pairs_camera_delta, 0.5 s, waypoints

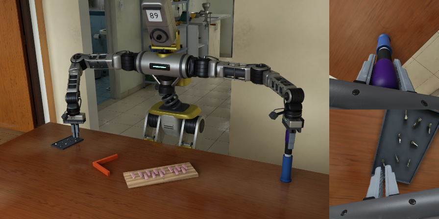R -478 137 2048, 2 95 32, -99 -1 11, 6. L 515 142 1567, 1 94 33, 3 -33 94, 34. Base. Camera 829, -2 -94 -33

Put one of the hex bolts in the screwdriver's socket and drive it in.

R: position x=+1 y=+4 z=+0 rotation rx=+0.5 ry=+1.4 rz=+0.3 grip=+2 | L: position x=+1 y=+3 z=+1 rotation rx=+0.0 ry=+0.0 rz=-0.1 grip=-10 | base forward=+0 left=+0 turn_left=+0.0
